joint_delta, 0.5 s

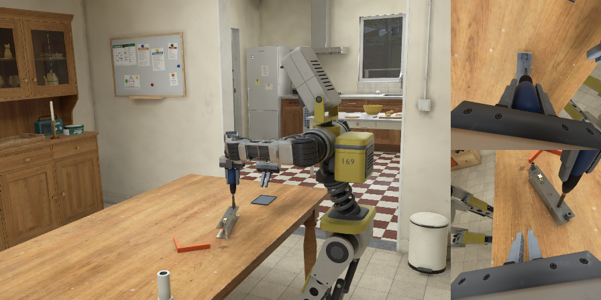R joints 64 66 -77 105 -66 63 -68, 400 -192 916, -5 63 -77, 100 8 0, 10. L joints 85 -9 -87 50 -96 90 -21, 508 -81 946, 1 -1 -100, -98 -18 0, 36. Torso joints 425. Base. Camera -454 1612 1481, 50 -85 -19, -87 -50 -4

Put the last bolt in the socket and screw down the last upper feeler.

L498499499499499498501491 B500500500
